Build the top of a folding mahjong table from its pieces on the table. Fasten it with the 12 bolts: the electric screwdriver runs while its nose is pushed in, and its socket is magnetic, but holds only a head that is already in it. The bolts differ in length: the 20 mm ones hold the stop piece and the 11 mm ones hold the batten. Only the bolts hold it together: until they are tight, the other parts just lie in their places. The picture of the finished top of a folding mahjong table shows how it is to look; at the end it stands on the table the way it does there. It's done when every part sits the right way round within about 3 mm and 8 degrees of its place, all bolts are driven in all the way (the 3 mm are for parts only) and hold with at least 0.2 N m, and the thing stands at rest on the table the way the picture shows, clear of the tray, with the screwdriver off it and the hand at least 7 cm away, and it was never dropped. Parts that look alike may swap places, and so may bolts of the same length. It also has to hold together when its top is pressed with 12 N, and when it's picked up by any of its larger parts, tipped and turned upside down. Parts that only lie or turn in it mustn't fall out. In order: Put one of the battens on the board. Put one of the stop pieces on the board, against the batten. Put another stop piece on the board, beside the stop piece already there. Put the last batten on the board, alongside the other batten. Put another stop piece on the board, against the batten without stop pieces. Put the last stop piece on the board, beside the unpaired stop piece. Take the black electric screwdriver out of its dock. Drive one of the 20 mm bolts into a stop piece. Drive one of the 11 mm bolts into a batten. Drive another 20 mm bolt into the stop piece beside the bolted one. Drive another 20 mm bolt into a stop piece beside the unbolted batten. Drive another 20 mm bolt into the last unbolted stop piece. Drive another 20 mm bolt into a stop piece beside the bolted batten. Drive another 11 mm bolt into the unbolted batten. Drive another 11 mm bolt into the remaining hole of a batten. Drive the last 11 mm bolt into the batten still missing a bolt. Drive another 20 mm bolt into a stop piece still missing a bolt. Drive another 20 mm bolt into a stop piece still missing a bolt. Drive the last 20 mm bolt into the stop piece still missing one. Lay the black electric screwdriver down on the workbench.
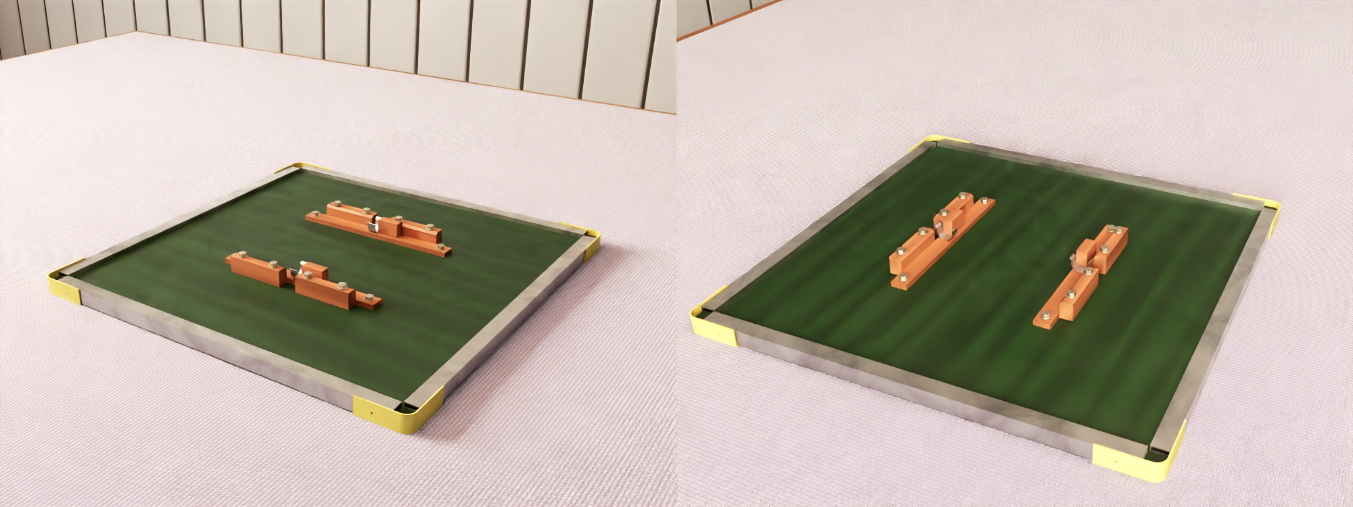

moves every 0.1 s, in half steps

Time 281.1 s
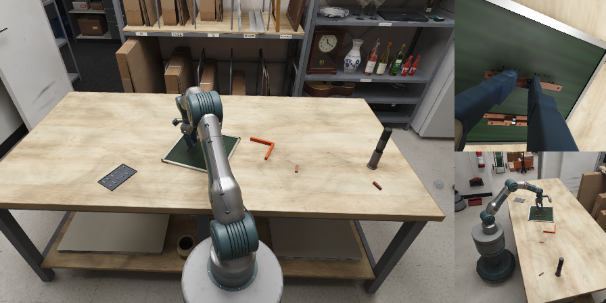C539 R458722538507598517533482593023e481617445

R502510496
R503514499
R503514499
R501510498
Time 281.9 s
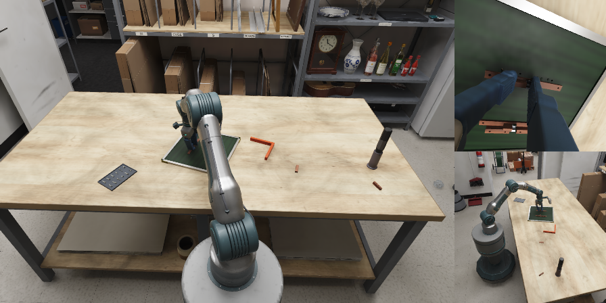C539 R458726538507598517533482593023e480619446

R501500498
R502500496
hold
hold
R503500499
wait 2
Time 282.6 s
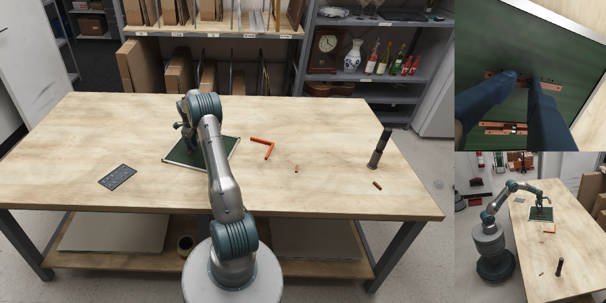C539 R458727538507598517533482593023e481619446

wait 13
R501500498500500500514
R501500498500500500510
hold
hold
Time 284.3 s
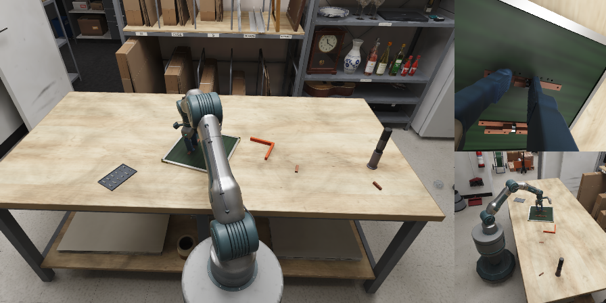C539 R458727538506598517533482593032e481619447

hold
R503500499
R503496499
R503486499
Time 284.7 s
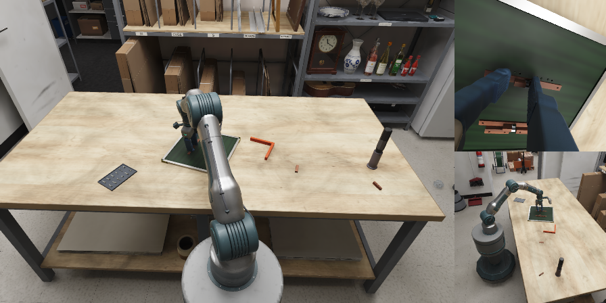C539 R458726538507598517533482593034e481619447

R503472499
R500464500
R500466500
R501478498
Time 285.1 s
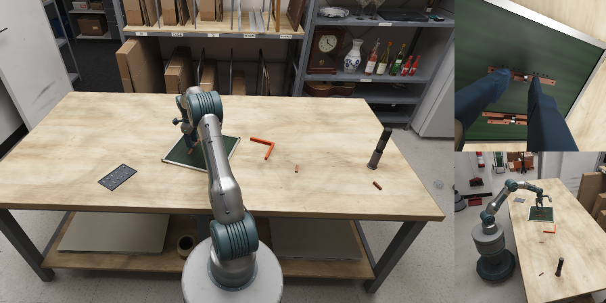C539 R458720539507598517533482593034e481617445

hold
hold
hold
hold
R501496498
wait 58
R506488496
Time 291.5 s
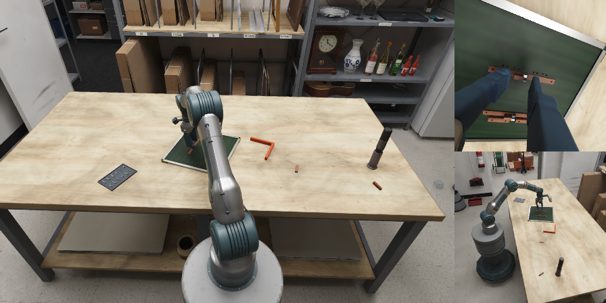C539 R458720539507598517533482593034e481617445

R510476494500496500500
R523472489500480500500
R538478488500460500532
R551486483498444499500
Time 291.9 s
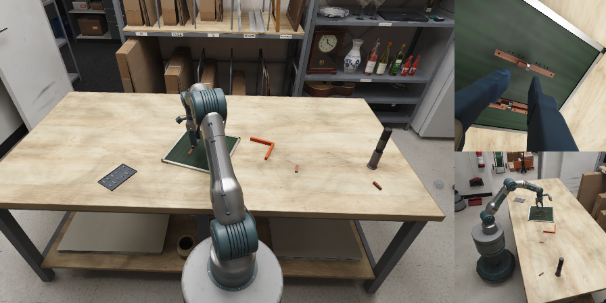C539 R462716537504598518519482596034e485613442

R557492480497436501500
R559496476497432501500
R565500475499432502500
R573500472500434500500
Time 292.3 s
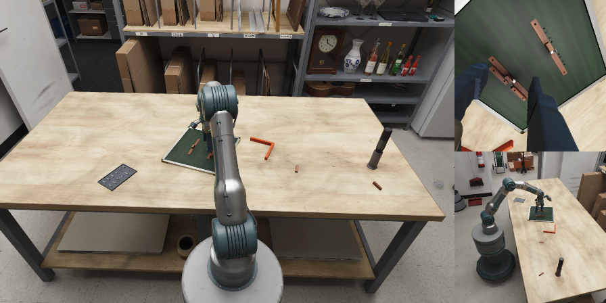C539 R476716532494599516466483593066e493608438

R583502469498436499500
R591500463498436499500
R597500460498438499500
R600500459498440499500
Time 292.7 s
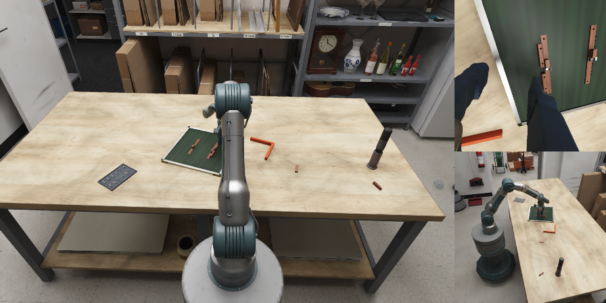C539 R496716524488599511428484568066e503605435

R601502460498440499500
R602504462499442497500
R601502460499446497500
R601502462497448496500
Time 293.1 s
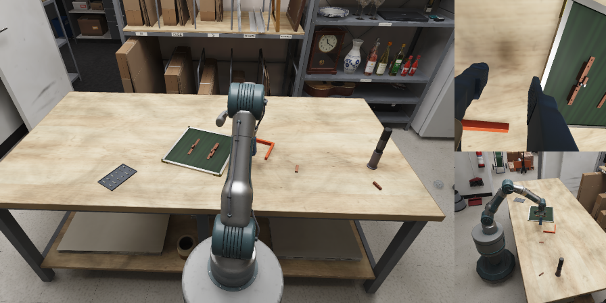C539 R517717516485599505407484534066e513603433

R601502462497448496500
R601504464499446497500
R601502464499446497500
R602502462499448497500
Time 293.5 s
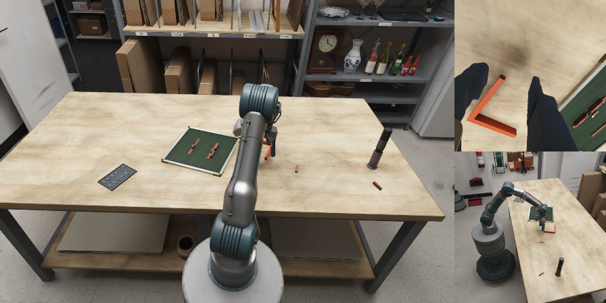C539 R538718509485599499401485495066e522604432

R604502463499448497500
R605504462499444497500
R603506461500442496500
R603504461500440496500
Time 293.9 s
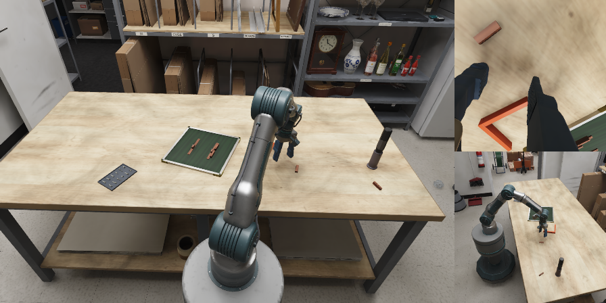C539 R561719501487599494411486456066e532606431

R599502461500438496500
R600504463500432496500
R600506463500428496500
R592506469501430498500
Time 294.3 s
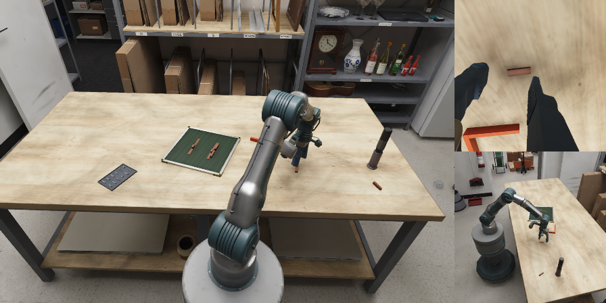C539 R582721494492599490443487419066e541609430

R581506474501438498500
R564506481500452496500
R548508484500466496500
R526510489501480498500
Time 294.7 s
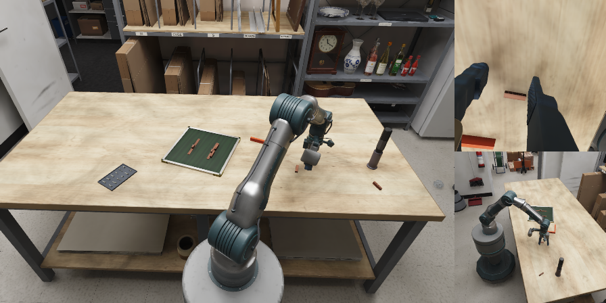C539 R595723490496599488472488405066e547612430

R504512493
R493510496
hold
hold
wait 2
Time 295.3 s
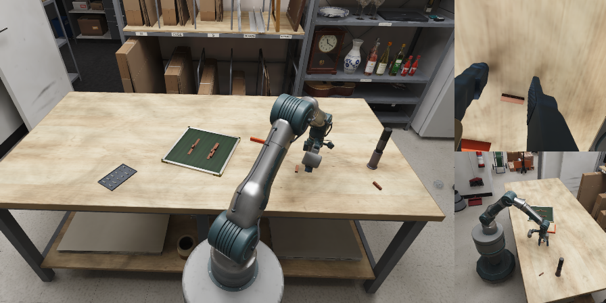C539 R594725489497599488473488404066e547613430

hold
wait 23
R496492500500504500500
R493484501500512500500
R485482503501528498500
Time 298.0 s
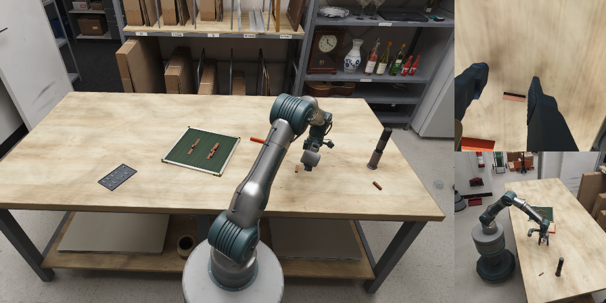C539 R594723490496599489467488406066e547612430

R477486506500548500500
R470490510500568500500
R469492511500580500500
R466494514500584500500
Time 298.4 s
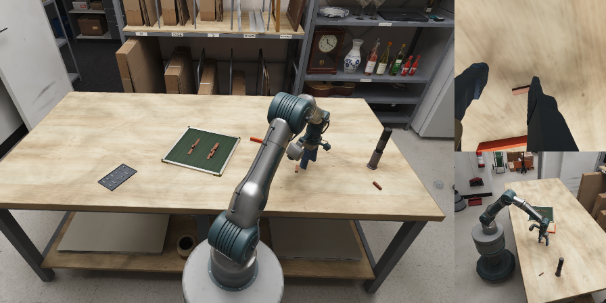C539 R589722492493599491431488429066e545611429

R464494518500586500500
R463494519500588500500
R464494522502588501500
R466496523502586501500
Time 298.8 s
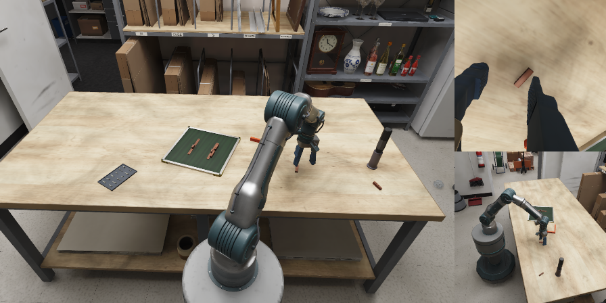C539 R580721497489599498401489492066e542609429

R468498524502586501500
R469498525502586501500
R471496526502586501500
R475496523500586500500
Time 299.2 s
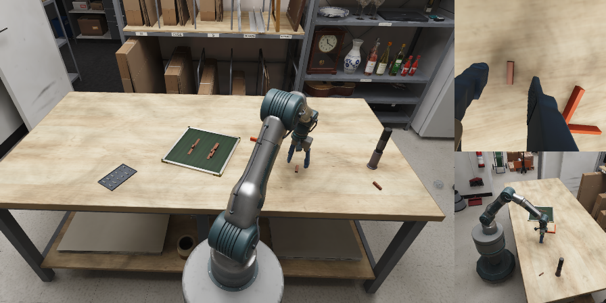C539 R574721502490599505416489552066e539608429

R478496520500588500500
R483496520503586499500
R486496515503586499500
R491498509500584500500
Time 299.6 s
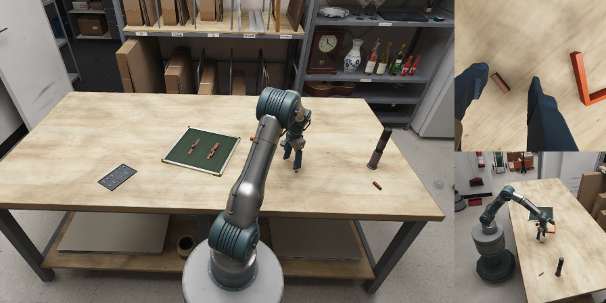C539 R571721506496599509463490592066e536606429

R495498506500582500500
R497500505500576500500
R501500503501566498500
R503504499501552498500
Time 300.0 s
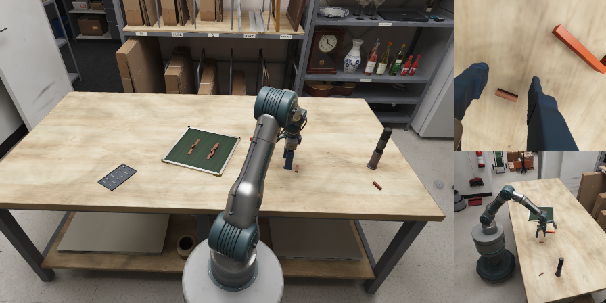C539 R571722507501599510515490598066e534606429

R503506499501540498500
R505510498500524500500
R508512497
R508510497
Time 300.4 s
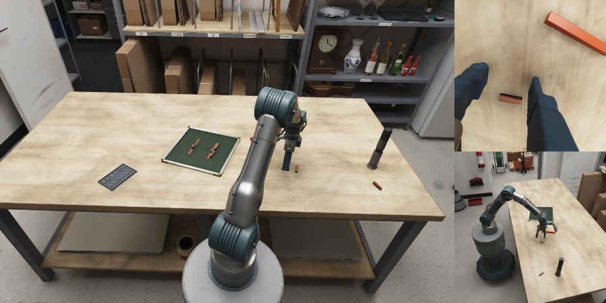C539 R573725507503600510529490595066e535607430

hold
hold
hold
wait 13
R502498496500502500488
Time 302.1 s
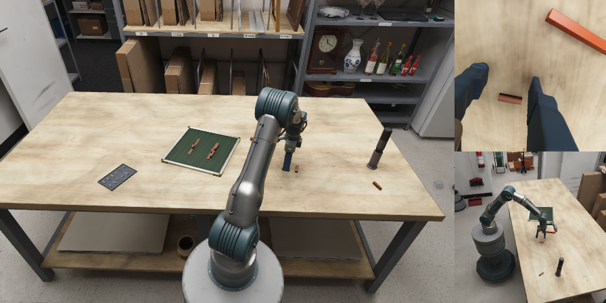C539 R573725507503599510529490595066e535607431

R513498491
R526498489
R536498487
R537502490501502498500
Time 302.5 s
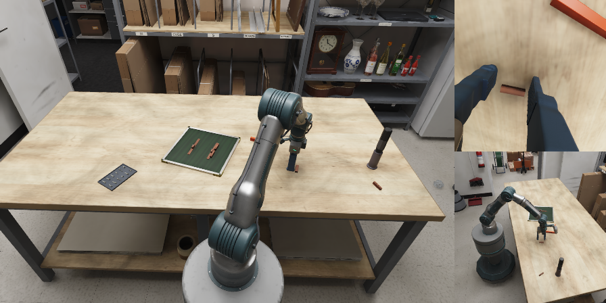C539 R579725505503599510530490595054e537608430

R529508492501504498500
R516512495
R506512496
R502508496
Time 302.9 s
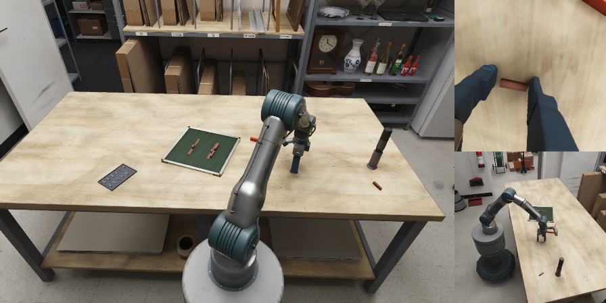C539 R583728505503599510531490594054e540609431

R499502497
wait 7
R498498499
hold
R498500499
R498502499
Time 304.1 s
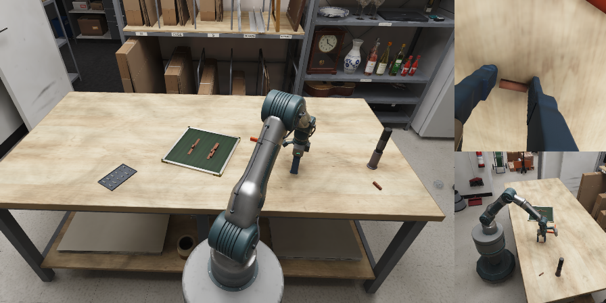C539 R583729505504599510531490594054e540610431

R498502499
R498502499
hold
R498500499
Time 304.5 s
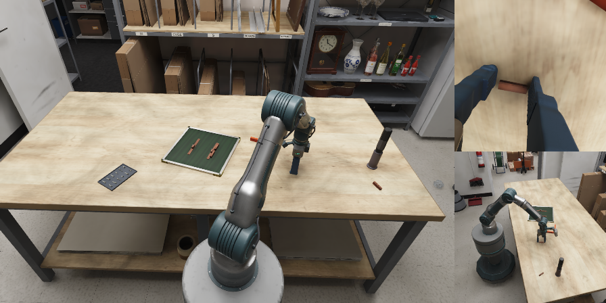C539 R583730505504599510531490594054e540610432

R498498499500500500488
hold
hold
hold
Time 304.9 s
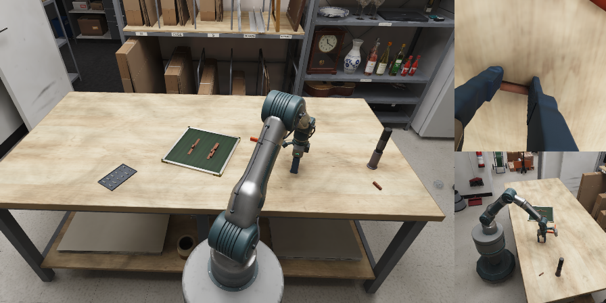C539 R583730505503599510531489594045e540610432

hold
hold
R499496497500500500495
R499486497
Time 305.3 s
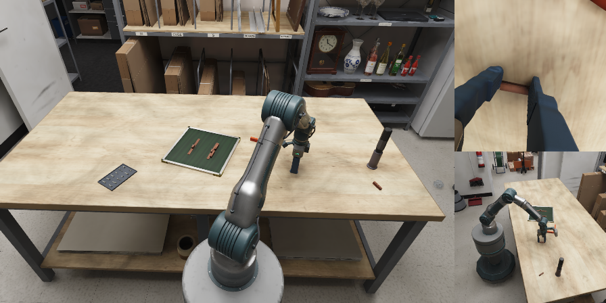C539 R583730505503599510531490595045e540610432

R499476497
R498470499
R498474499
R498484499
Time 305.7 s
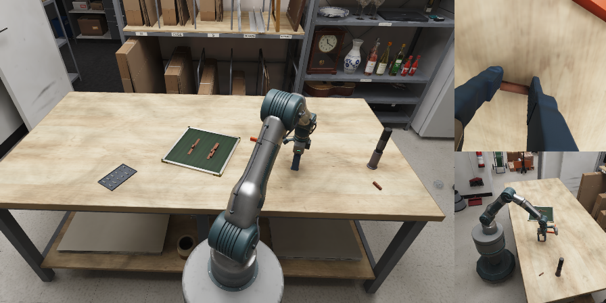C539 R583725505503599510531490594045e539608430

hold
hold
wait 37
R498492499502500501500
R498484499502500505500
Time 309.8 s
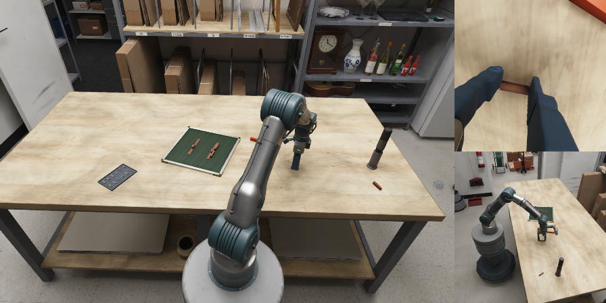C539 R583724505503599510531489594045e539608430

R499482497503500513500
R499488497505502521500
R498492499509502527500
R498492499510502532500
